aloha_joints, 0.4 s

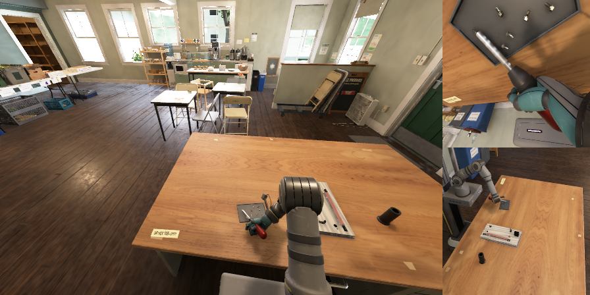R joints -5 47 -16 108 47 83 33, 340 105 62, -39 92 3, -29 -9 -95, 0, tips 30 55 86, 16 29 60, 5 29 60. Torso joints 505. Base. Camera 26 170 733, 80 11 -59, 13 -99 0
[-0.080, 0.820, -0.277, 1.890, 0.813, 1.441, 0.573, 0.00, 0.030, 0.055, 0.086, 0.016, 0.029, 0.060, 0.005, 0.029, 0.060, 0.505, 0.000, 0.000, 0.000]

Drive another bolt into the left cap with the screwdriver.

[-0.090, 0.841, -0.266, 1.837, 0.825, 1.452, 0.611, 0.00, 0.028, 0.063, 0.079, 0.017, 0.036, 0.042, 0.005, 0.039, 0.047, 0.505, 0.000, 0.000, 0.000]
